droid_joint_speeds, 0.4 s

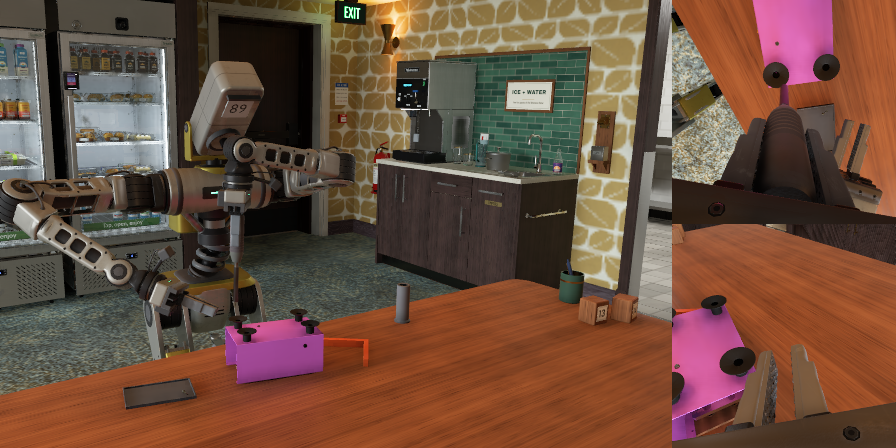R joints 107 72 -137 120 -130 -10 15, 448 -168 955, 55 76 -35, 84 -52 18, 14. L joints 104 4 -80 90 -76 98 147, 363 -70 1085, -1 -5 -100, 85 -52 2, 32. Torso joints 404. Base. Camera 1692 -629 1411, -83 52 -20, 53 85 2

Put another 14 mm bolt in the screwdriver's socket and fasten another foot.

[0.00, 0.00, 0.00, 0.00, 0.00, 0.00, 0.00, 0.88, 0.00, 0.00, -0.03, 0.10, 0.01, 0.02, 0.08, 0.80, 0.000, 0.000, 0.000, 0.000]
